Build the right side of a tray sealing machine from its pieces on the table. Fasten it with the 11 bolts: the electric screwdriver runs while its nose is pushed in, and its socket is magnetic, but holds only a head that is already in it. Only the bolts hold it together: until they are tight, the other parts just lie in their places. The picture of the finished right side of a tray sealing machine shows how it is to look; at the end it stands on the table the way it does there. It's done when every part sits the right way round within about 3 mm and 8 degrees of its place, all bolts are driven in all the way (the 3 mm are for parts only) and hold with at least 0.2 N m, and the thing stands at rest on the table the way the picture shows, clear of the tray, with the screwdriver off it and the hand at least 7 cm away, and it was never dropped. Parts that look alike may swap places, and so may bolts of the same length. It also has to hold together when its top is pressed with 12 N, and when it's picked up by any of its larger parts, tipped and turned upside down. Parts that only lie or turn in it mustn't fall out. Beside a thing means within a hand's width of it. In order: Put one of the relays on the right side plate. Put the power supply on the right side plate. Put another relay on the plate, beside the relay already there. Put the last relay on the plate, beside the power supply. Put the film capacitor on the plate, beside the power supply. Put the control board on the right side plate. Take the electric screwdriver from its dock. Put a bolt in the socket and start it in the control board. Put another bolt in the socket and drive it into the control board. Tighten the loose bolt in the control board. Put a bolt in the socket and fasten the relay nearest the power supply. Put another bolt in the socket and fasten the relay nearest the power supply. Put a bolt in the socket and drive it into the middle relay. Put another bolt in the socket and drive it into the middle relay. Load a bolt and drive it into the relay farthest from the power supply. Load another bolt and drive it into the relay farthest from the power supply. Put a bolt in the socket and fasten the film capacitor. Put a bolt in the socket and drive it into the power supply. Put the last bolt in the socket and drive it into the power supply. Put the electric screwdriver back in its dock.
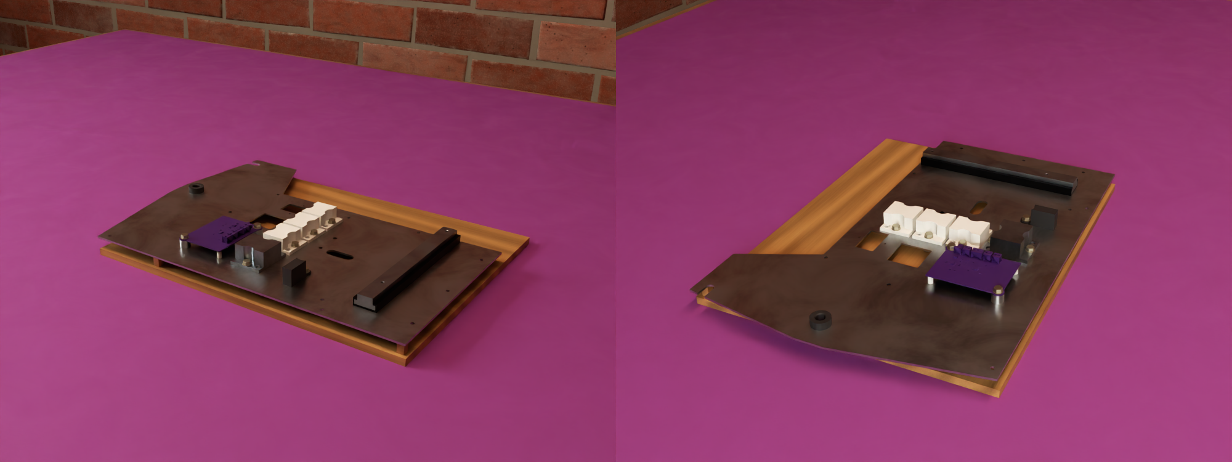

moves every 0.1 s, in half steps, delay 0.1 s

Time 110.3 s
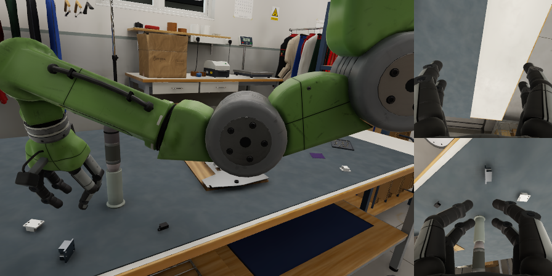C518 R433569363500595531400500502031t518477646i518523647m482523647r482478646e509523333 L336532389501600499422500438126t518574647i518426647m482426647r482574647e391483335

hold
hold
hold
hold
hold
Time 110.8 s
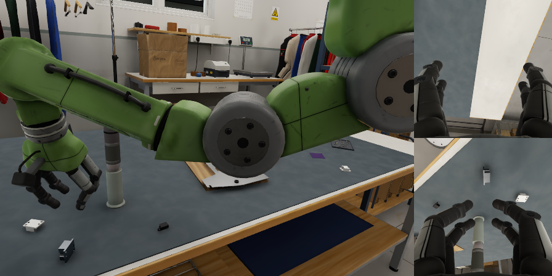C518 R432569363500595531400499502031t518477646i518523647m482523647r482478646e508523332 L336531389500600499422500438126t518574647i518426647m482426647r482574647e389483334

R500500498
hold
hold
hold
hold
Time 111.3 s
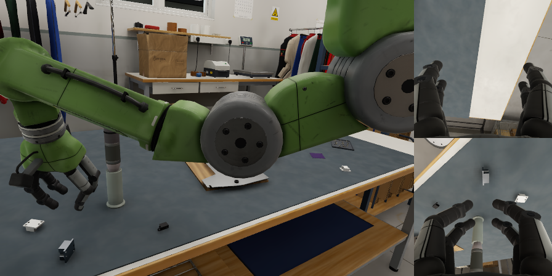C518 R432569363500595531400500502031t518477646i518523647m482523647r482478646e507523332 L335532389500600499422500438126t518574647i518426647m482426647r482574647e389483334

hold
hold
hold
hold
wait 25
R502506498
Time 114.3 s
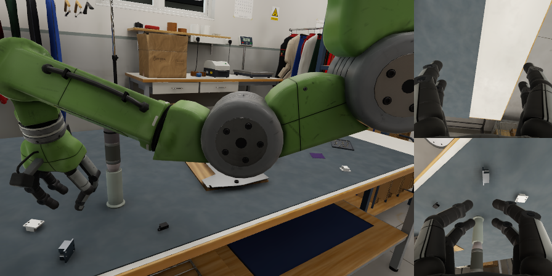C518 R432569363500595531400500502031t518477646i518523647m482523647r482478646e507523332 L335532389500600499422500438126t518574647i518426647m482426647r482574647e389483334

R500516498
R498534496
R496548492
R494554492500498500500
R494552496
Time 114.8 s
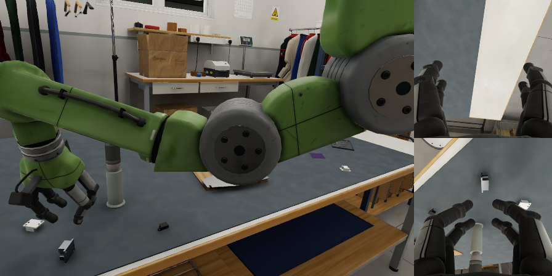C518 R431578361501595531400500502031t518477646i518523647m482523647r482478646e507526332 L335532389500600499422500438126t518574647i518426647m482426647r482574647e389483334

R498540496
R500524498
R502512498
hold
hold
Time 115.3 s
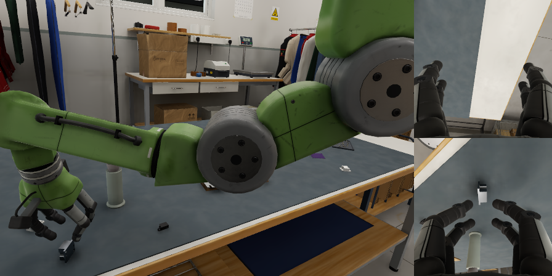C518 R429586361500595531400500501031t518477646i518523647m482523647r482478646e506528332 L335532389500600499422500438126t518574647i518426647m482426647r482574647e389483334

R502498500
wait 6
R502502500
R502506498
R502514498
R504520498498500500500
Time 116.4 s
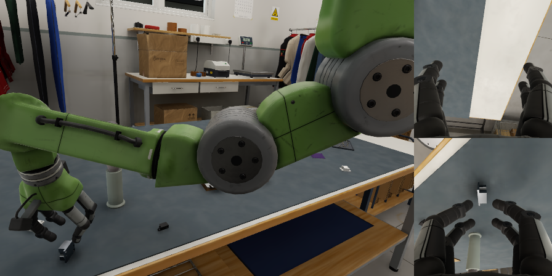C518 R429587361500595531400500501031t518477646i518523647m482523647r482478646e506529332 L335532389500600499422500438126t518574647i518426647m482426647r482574647e389483334

R504520498
R504514500500500500500
R502508500
hold
hold
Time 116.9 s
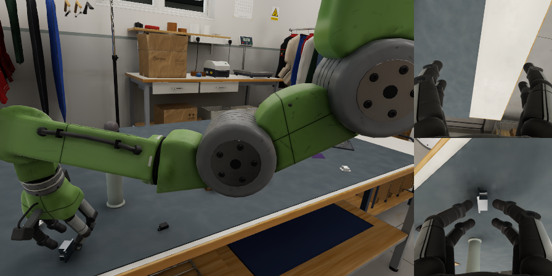C518 R429591361501595530400500501031t518477646i518523647m482523647r482478646e506530332 L335532389500600499422500438126t518574647i518426647m482426647r482574647e389483334

Rt500501500i500499500m500499500r500501500
Rt500505500i500495500m500495500r500504500
hold
Rt500505500i500495500m500495500r500504500
Rt500505500i500495500m500495500r500504500
Rt500505500i500495500m500495500r500504500
Rt500505500i500495500m500495500r500504500
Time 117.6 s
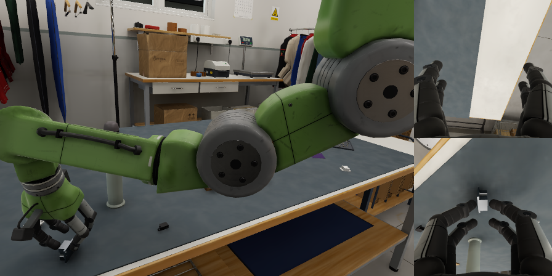C518 R430591361501595530400500501016t518484646i518517647m482516647r482483646e506530332 L335532389500600499422500438126t518574647i518426647m482426647r482574647e389483334

Rt500505500i500495500m500495500r500504500
Rt500499500i500499500m500495500r500504500
Ri500500499m500495500r500504500
Rm500495500r500505500
Rm500495500
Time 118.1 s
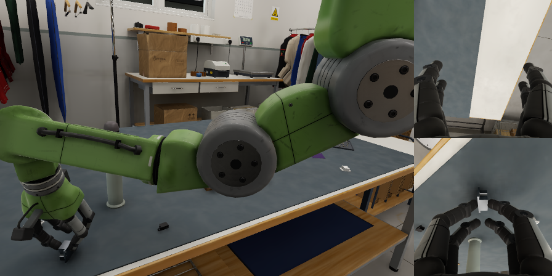C518 R430591361501595530400500501014t518485647i518515647m482510647r482488646e506530332 L335532389500600499422500438126t518574647i518426647m482426647r482574647e389483334

Rt500501500m500496500r500505500
Rr500505500
Rt500505498i500494498m500494497r500505497
Rt500510496i500486495m500486493r500512494
Rt500514494i500480492m500479489r500518490
Ri500481491m500480489
Rt500514494r500519490
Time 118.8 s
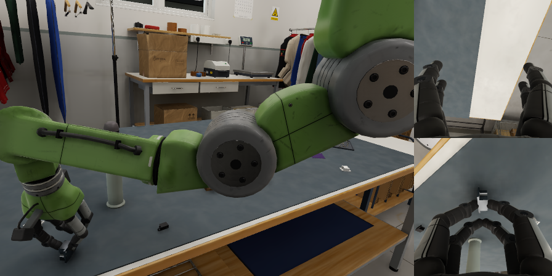C518 R430591361501595530400500501010t518487646i518513646m482504646r482493646e506530332 L335532389500600499422500438126t518574647i518426647m482426647r482574647e389483334

hold
hold
hold
Rt500513494
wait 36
R504494498
R504488498
R502478500
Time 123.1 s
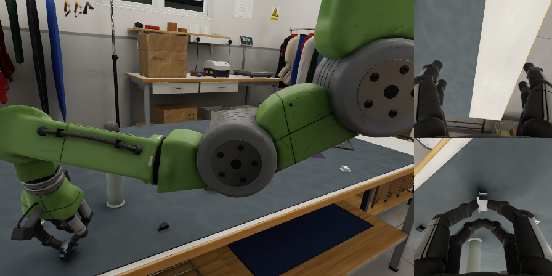C518 R430591361501595531400500501010t518487646i518513646m482504646r482493646e506530332 L335532389500600499422500438126t518574647i518426647m482426647r482574647e389483334

R500464500
R500450498
R502446498
R504444500
R502448500
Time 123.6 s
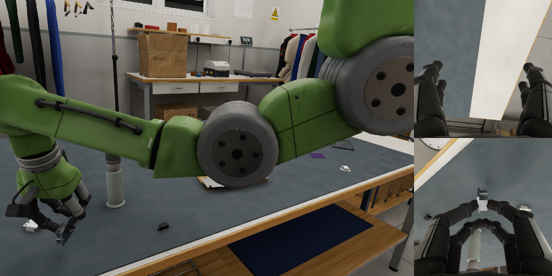C518 R430579361500595531400500501010t518487646i518513646m482504646r482493646e506527332 L335532389500600499422500438126t518574647i518426647m482426647r482574647e389483334

R502458500
R504472500
R504484500
hold
hold
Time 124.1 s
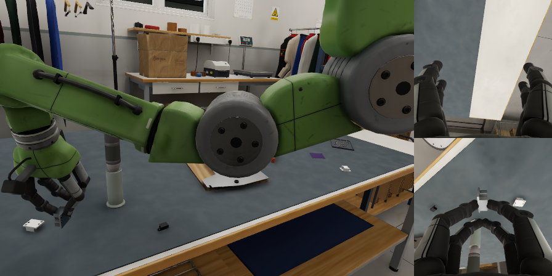C518 R430571361500595530400500501010t518487646i518513646m482504646r482493646e506523332 L335532389500600499422500438126t518574647i518426647m482426647r482574647e389483334

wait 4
B500498500
B500492500
B500484500
B500475500
B500467500
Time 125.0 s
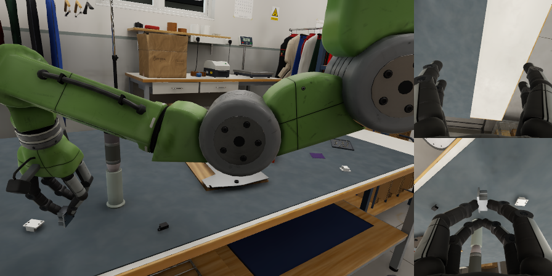C518 R432571362501595531400501501010t518487646i518513646m482504646r482493646e509523334 L337532390501600499422500438126t518574647i518426647m482426647r482574647e392483336

B501461500
R504498500 B501454500
B500448500
B500443500
Ri500481492 B501439500
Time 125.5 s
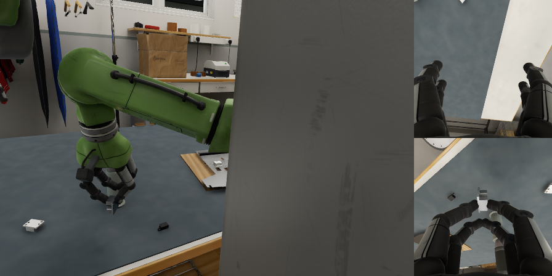C518 R452571374501595530400500501010t518487646i518513646m482504646r482493646e528523346 L358532402501600499422500438126t518574647i518426647m482426647r482574647e412483348

B501435500
B501432501
B500431500
B500430500
B501430500
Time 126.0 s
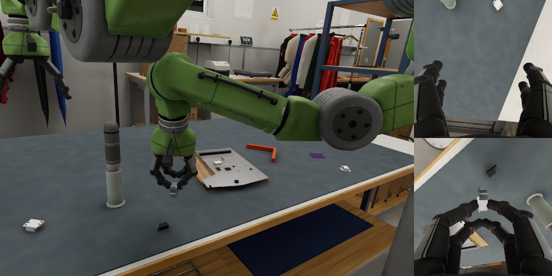C518 R483571392501595530400500501010t518487646i518513646m482504646r482493646e559523364 L389532420500600499422500438126t518574647i518426647m482426647r482574647e442483366

B501431501
B500433500
B500436500
B501440500
B501445500
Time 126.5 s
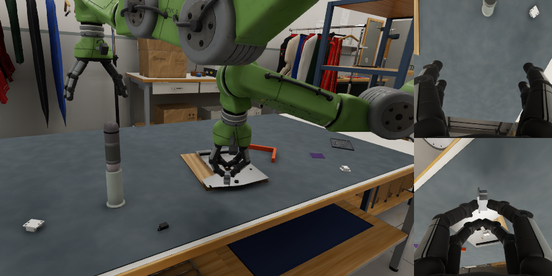C518 R515571411500595530400500501010t518487646i518513646m482504646r482493646e591523383 L421532439500600499422500438126t518574647i518426647m482426647r482574647e474483385

B501450500
Ri500481491 B500457500
B500464500
B500471500
B500479500
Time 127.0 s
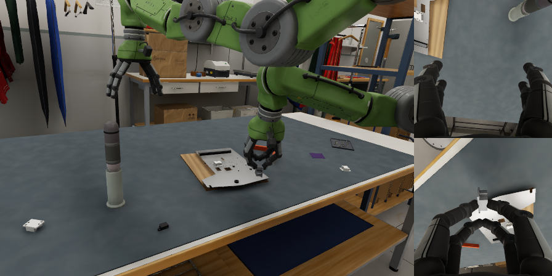C518 R537571425500595530400500501010t518487646i518513646m482504646r482493646e613523396 L443531452500600499422499438126t518574647i518426647m482426647r482574647e496483398

B500487500
hold
hold
hold
hold
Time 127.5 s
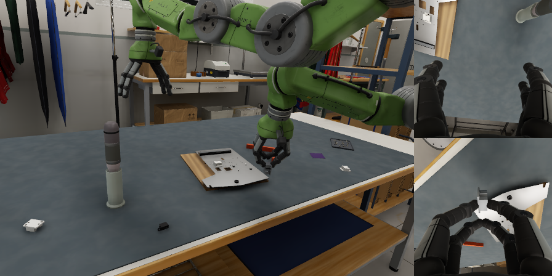C518 R543571428500595530400500501010t518487646i518513646m482504646r482493646e618523399 L448531455500600499422500438126t518574647i518426647m482426647r482574647e502483401

hold
hold
hold
hold
hold
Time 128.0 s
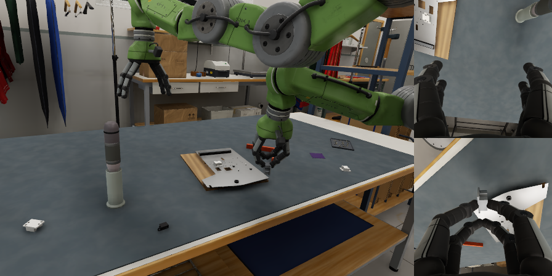C518 R542571427500595530400500501010t518487646i518513646m482504646r482493646e618523399 L448531455500600499422500438126t518574647i518426647m482426647r482574647e501483401

hold
hold
hold
Lt500499500i500501500m500501500r500499500
R504494506500498502500 L512496501500504500500t500493500i500507500m500507500r500493500
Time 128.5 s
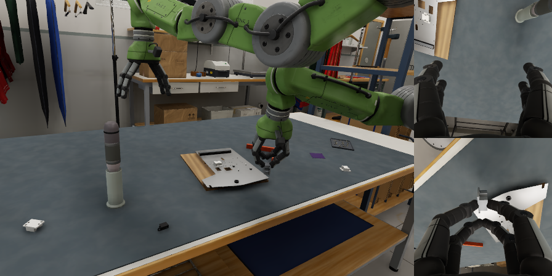C518 R542571427501595530400500501010t518487646i518513646m482504646r482493646e618523399 L448532455500600499422500438126t518574647i518426647m482426647r482574647e501483401

R507488514498496504500 L520496503502508498500t500488500i500512500m500512500r500488500
R511478534496494508500 L536494506506518494500t500489500i500511500m500511500r500489500
R516466551495490512500 L557492512508528490500t500492500i500511500m500511500r500489500
R523456567493486516500 L575488519511536485500t500494500i500511500m500511500r500489500
R526448579493484520500 L589486524513542483500t500495500i500511500m500511500r500489500
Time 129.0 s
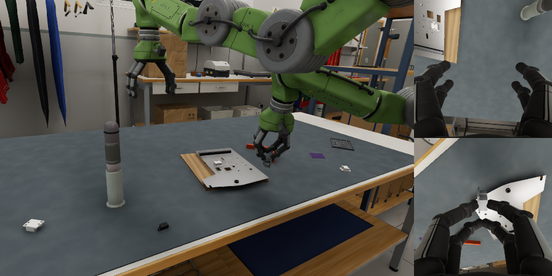C518 R544567434494596528400494496010t518487646i518513646m482504646r482493646e622523400 L455531457505600502415505448104t518560647i518440647m482440647r482560647e505484400

R526446585493484522500 L595488526515546483500t500495500i500511500m500511500r500489500
R526444585493484522500 L595488528517546483500t500493499i500511496m500511496r500489496
R526442583495482522500 L591490528519546485500t500492499i500511492m500511492r500489492
R526444583495482522500 L591492526521546485500t500491500i500512486m500512486r500488486
R524446585495484522500 L591492526523544485500t500491496i500512487m500512487r500488487
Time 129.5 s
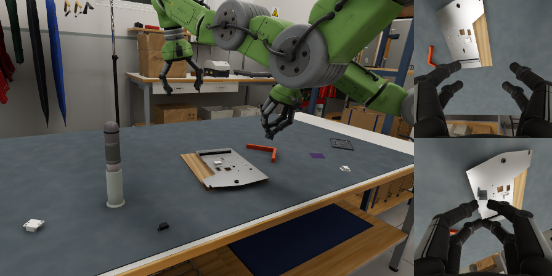C518 R550551459468593517406471480010t518487646i518513646m482504646r482493646e627522407 L482528466523596513403524494071t518548646i518461641m482461641r482539641e515487398

R526448587495484522500 L593492528525544487500t500491492i500511492m500511492r500489492e526526499
R526448585497484522500 L593492528528544489500t500491489i500508497m500505497r500492497
R524444585497484522500 L595492530528542489500t500488488i500504499m500504499r500496499
R524444585497484522500 L594490532530542491500t500490492i500503500m500504500r500497500
R526448587497486524500 L593492530532542491500t500492496m500503500
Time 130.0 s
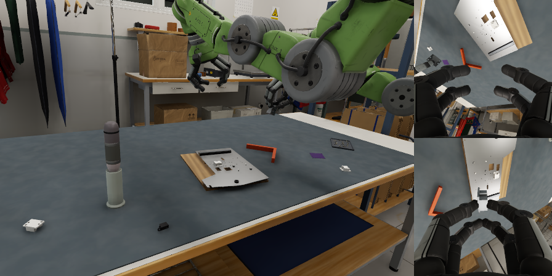C518 R555538480449586507417454469010t518487646i518513646m482504646r482493646e625518419 L505526474538590523411529535043t518533635i518474631m482473630r482526631e521493397

R524452581497488522500 L595490530532540493500t500503502i500504499m500503499r500496499
R521456569499488520500 L595488530534538492500t500498499i500507498m500507498r500494498
R518464547501492514500 L593488528536538492500t500496497i500509497m500509497r500491497
R513476527500496510500 L593488528536536494500t500499499i500497501m500498501r500503501
R507486512 L585496528532530497500t500498501r500505502
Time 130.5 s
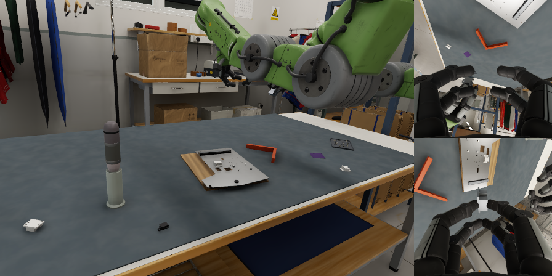C518 R560525501434575497432438461010t518487646i518513646m482504646r482493646e626510436 L530523484553579532433516572028t518526630i518481629m482481629r482519629e529502398

L575506529526522497500t500499501i500494502
L559514525518514497500
L543522522512508497500
L529520515
L518512507
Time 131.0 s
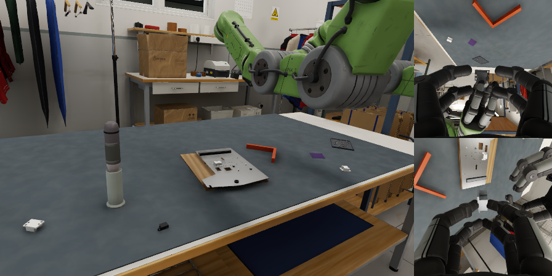C518 R561524502432574497433437461010t518487646i518513646m482504646r482493646e626509438 L549525492561571536448501586032t518524631i518476631m482476630r482524631e535509400

R500498496 L508506502
R500498496500498500500
hold
hold
hold
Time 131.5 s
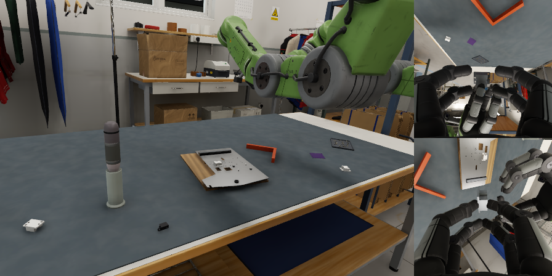C518 R561524502432574496433437460010t518487646i518513646m482504646r482493646e626509438 L552527493561570537448500586032t518524631i518476631m482476630r482524631e536510401

hold
hold
Rt500513495
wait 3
Rt500513494
hold
hold
L502498498
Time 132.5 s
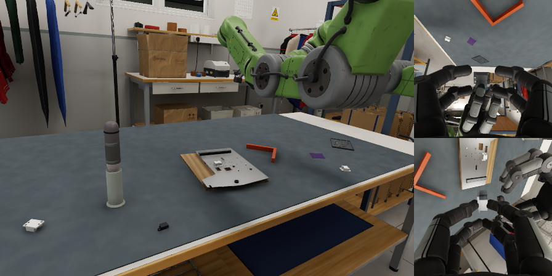C518 R561524502432574496433437460010t518487646i518513646m482504646r482493646e626509438 L552527493561570537448500586032t518524631i518476631m482476630r482524631e536510401

L504500498
L506502500
L508506502
L512510503
L516512503500500502500
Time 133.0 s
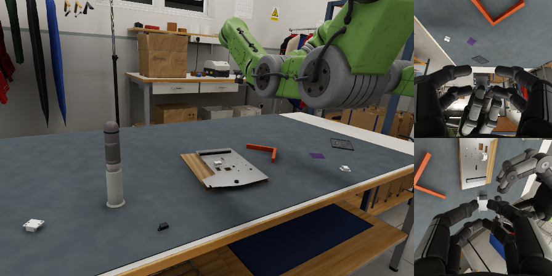C518 R561524502432574496433437460010t518487646i518513646m482504646r482493646e626509438 L553529494561570537448500586032t518524631i518476631m482476630r482524631e537510401

L516512503
L516510503
L514508503
L508506502
L504502500
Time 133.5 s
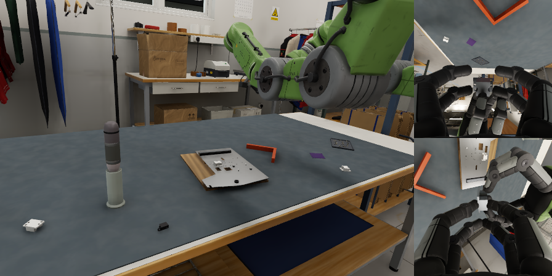C518 R561524502432574496433437460010t518487646i518513646m482504646r482493646e626509438 L557532496560571536448500586032t518524631i518476631m482476630r482524631e539512402

hold
hold
Lt500494500i500505500m500504500r500495500
Lm500505500
Li500505500m500505500r500495500
Lt500498500i500505500m500505500r500495500
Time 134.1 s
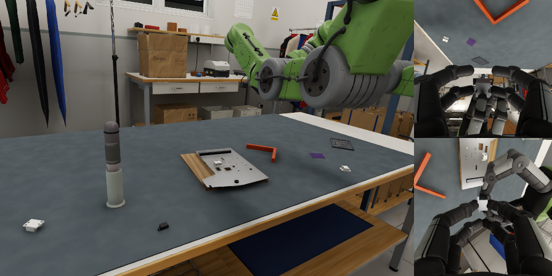C518 R561524502432574496433437460010t518487646i518513646m482504646r482493646e626509438 L558532496560571537448500586023t518519631i518480631m482479630r482520631e539512402

Lt500498500i500505500m500505500r500495500
Lt500498500i500505500m500505500r500495500
Lt500497500i500505500m500500499r500500499
Lt500496500i500505500m500499500r500501499
Lt500496500i500505500
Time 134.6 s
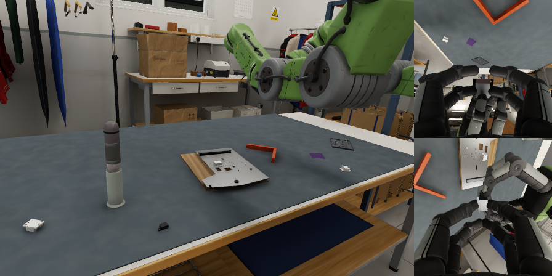C518 R561524502432574496433437460010t518487646i518513646m482504646r482493646e626509438 L558532496560571537448500586012t518516631i518487631m482483631r482517631e539512402

Lt500496500i500505500
Lt500496500i500505500
Lt500496500i500505500
Lt500497500
Lt500497500
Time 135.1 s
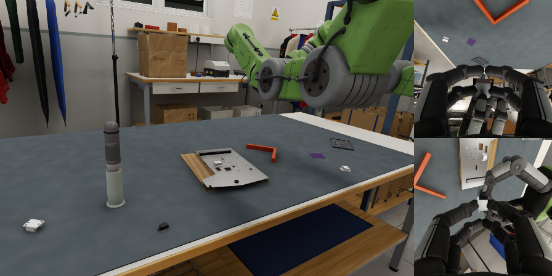C518 R561524502432574496433437460010t518487646i518513646m482504646r482493646e626509438 L558532496560571537448500586000t518509631i518494631m482482631r482518631e539512402

Lt500496500
hold
Lt500500498i500503498m500502499r500498499
Lt500499497i500507496m500506498r500495498
Lt500496496i500509494m500509496r500492496
Li500509495m500508496r500492496
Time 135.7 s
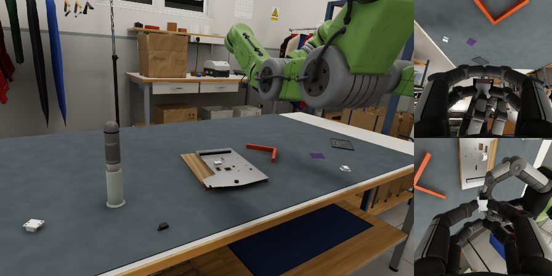C518 R561524502432574496433437460010t518487646i518513646m482504646r482493646e626509438 L558532496560571537448500586000t518508630i518496630m482484630r482516630e539512402

Li500508495
hold
hold
L500498496
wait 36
Rt500507497i500490496m500490495r500510495
Rt500499500i500499500m500499500r500501500
Ri500501500m500501500r500499500
Rt500499500i500501500m500501500r500499500
Rt500498500i500502500m500502500r500498500
Rt500497500i500502500m500502500r500498500
Rt500492500i500509500m500512500r500489500
Rt500488500i500513500m500519500r500484500
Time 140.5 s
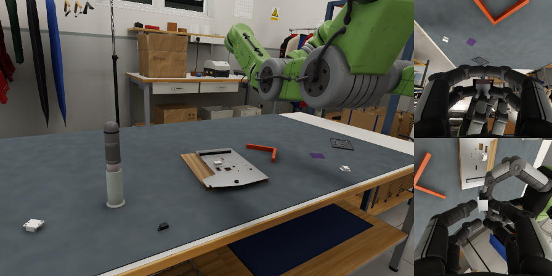C518 R561524502432574496433437460018t518483647i518517646m482508647r482490646e626509438 L558532496560571537448500586000t518508630i518496630m482484630r482516630e539512402

Rt500492500i500509500
Rt500497500i500503500
hold
hold
Rr500499500
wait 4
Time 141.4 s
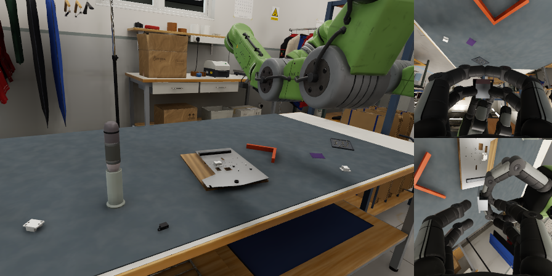C518 R561524502432574496433437460036t518474647i518526646m482526647r482474647e626509438 L558532496560571537448500586000t518508630i518496630m482484630r482516630e539512402

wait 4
R502496498
R504490500
R510482506
R516472509
R524476509500500496500 L500500496496494500500
R530488509500500492500 L498504492490488498500
